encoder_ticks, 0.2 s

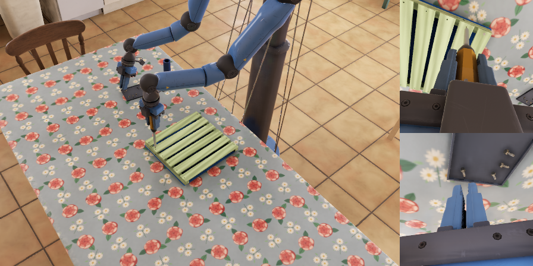R joints 31 11 63 19 -59 -53, 500 -395 45, 36 10 -93, -26 97 0, 9. L joints -18 29 66 0 -96 33, 585 55 202, 0 -1 -100, 26 -97 0, 29. Torso joints 826. Base. Camera 1132 1090 1414, -41 -54 -74, -81 59 2
2396,2168,2760,2259,1375,1446,9,1848,2383,2799,2052,961,2421,29,826,0,0,2048

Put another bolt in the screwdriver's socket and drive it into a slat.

2397,2170,2752,2261,1382,1443,9,1848,2383,2799,2052,960,2421,0,826,0,0,2048
